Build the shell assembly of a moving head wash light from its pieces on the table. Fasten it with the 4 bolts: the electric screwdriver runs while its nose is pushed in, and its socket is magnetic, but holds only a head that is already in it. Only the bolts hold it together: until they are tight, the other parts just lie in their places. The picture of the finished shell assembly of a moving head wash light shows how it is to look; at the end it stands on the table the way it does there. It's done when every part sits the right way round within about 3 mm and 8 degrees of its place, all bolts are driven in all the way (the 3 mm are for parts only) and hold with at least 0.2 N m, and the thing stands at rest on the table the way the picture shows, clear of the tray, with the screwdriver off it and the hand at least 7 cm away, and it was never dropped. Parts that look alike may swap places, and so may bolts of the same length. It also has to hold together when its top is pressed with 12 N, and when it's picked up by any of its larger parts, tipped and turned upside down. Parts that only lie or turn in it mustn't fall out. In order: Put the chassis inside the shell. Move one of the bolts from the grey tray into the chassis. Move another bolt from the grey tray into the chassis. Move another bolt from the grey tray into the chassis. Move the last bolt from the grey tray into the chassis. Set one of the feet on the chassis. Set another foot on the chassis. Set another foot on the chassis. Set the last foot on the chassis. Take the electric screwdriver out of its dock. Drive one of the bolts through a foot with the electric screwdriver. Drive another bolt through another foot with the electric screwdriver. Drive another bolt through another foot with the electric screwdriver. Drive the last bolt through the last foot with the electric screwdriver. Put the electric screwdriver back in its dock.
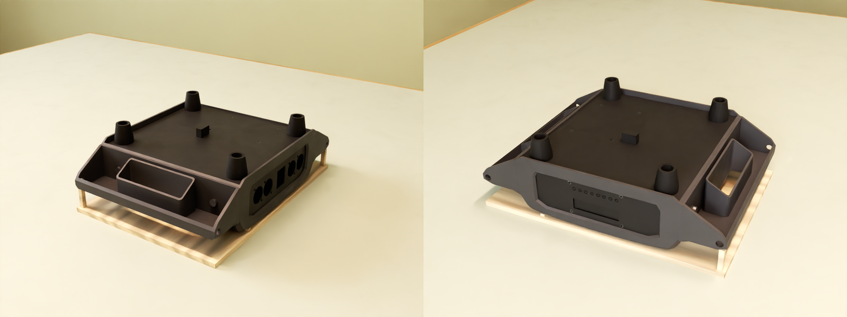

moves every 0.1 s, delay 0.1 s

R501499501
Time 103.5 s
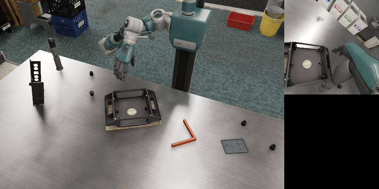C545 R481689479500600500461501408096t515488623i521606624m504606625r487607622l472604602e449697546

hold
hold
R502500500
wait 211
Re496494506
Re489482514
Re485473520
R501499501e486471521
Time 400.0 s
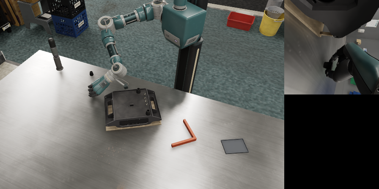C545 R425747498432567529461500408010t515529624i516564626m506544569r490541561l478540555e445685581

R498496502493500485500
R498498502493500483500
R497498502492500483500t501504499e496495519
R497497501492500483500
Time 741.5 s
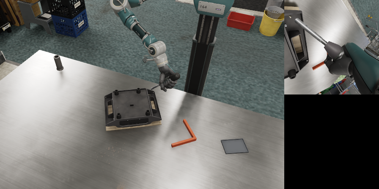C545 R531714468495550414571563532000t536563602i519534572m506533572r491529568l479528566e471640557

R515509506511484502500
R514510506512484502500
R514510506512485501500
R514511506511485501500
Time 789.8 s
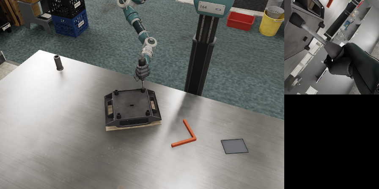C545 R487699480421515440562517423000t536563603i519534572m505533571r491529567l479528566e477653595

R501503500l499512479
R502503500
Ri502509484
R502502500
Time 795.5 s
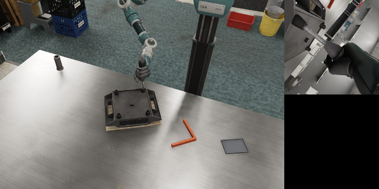C545 R487701480421515440562517423000t536563603i519535572m506533571r491529567l479528566e478654594

Rm500511489l499512479
hold
Rr499513488
hold
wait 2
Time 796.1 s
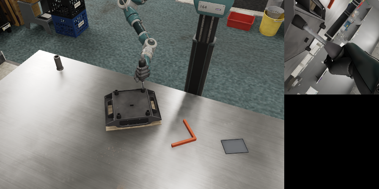C545 R487701480421515440562517423000t536563603i519535572m506533571r491529567l479528566e478654594

hold
hold
hold
hold
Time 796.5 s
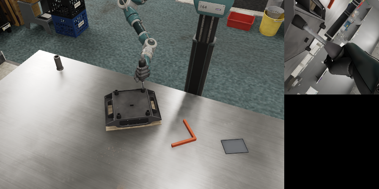C545 R487701480421515440562517423000t536563603i519535572m506533571r491529567l479528566e478654594

hold
R502501500
R502498500
R502491500
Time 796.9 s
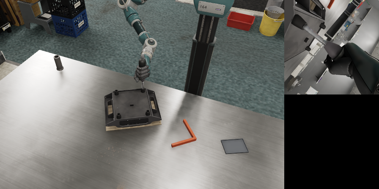C545 R487701480421515440562517423000t536563603i519535572m506533571r491529567l479528566e477654594

R502481499
R503472499
R502468501
R502472502
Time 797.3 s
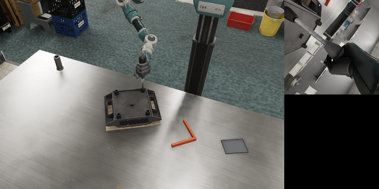C545 R487693480421514440562517423000t536563603i520535572m506533571r491529567l479528566e476651595

R501481501
R500488500
hold
Rr498512487
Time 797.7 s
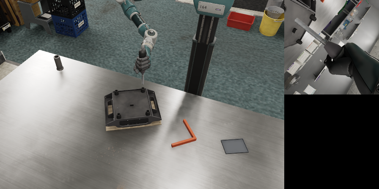C545 R487686480421513440561517423000t536563603i520535572m506533571r491529567l479528566e474647595

R502499501
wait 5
Rm499511489r499512487 B500498498
B501492493
B503483485
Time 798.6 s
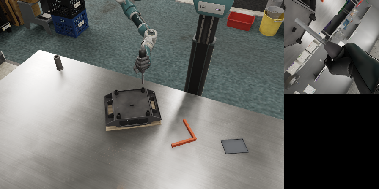C545 R487686480421513440561517423000t536563603i520535572m506533571r491529567l479528566e474646596

B504473477
B505465469
B506458464
B506455460
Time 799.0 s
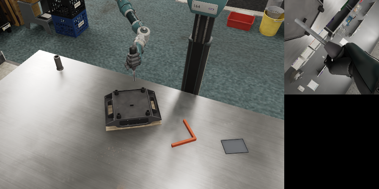C545 R472686489417513445556517419000t536563603i520535572m505533571r491529567l479528566e466646605

B506453459
B506454460
Rm500511489 B506457462
Ri502509484 B505462466
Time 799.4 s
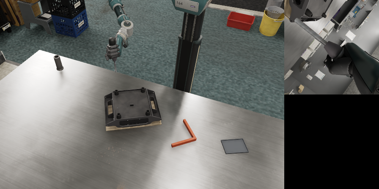C545 R444686510412513455546517413000t536563603i520535572m505533571r491529567l479528566e452646626

B504469472
B503477480
Ri501509484 B502487488
hold
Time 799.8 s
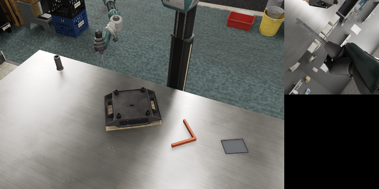C545 R426686526408513463539517410000t536563603i520535572m506533571r491529567l479528566e444646641

hold
hold
hold
hold
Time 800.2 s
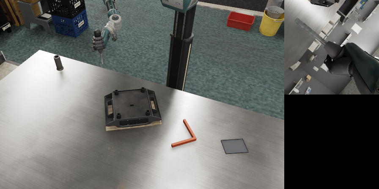C545 R425686527408513463538517409000t536563603i520535572m506533571r491529567l479528566e443647642

hold
hold
hold
Rr498512488
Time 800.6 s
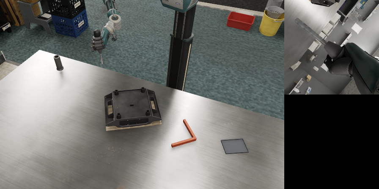C545 R425686528408513464538517409000t536563603i520535572m506533571r491529567l479528566e443646642

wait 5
R499499502500501499500
R495498504500503499500
R486498509500505500500
R477499515501509500500
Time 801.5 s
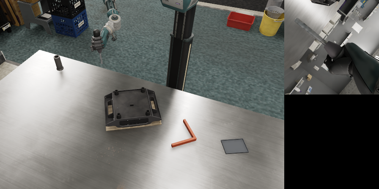C545 R423686528407513465537517408000t536563603i520535572m506533571r491529567l479528566e443646643

R466500521501512500500
R457500524500515499500
R454499526500516499500
R456498526500517500500
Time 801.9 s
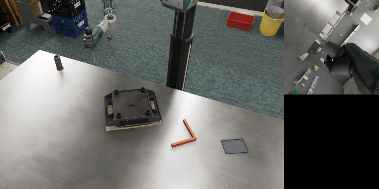C545 R409686537403513480522517404000t536563603i520535572m506533571r491529567l479528566e443642644

R457497528501517500500
R457498530500517500500
R456499531500517500500
R457500530500517499500
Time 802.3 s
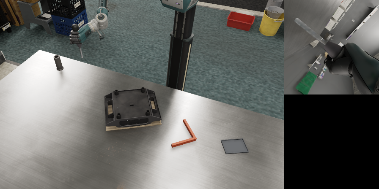C545 R389686549401512504498517402000t536563603i520535572m506533571r491529567l479528566e442639645

R457498528500517499500
R458499525500516500500e497504492
R464500521500514500500
R473501516500511500500r499512487
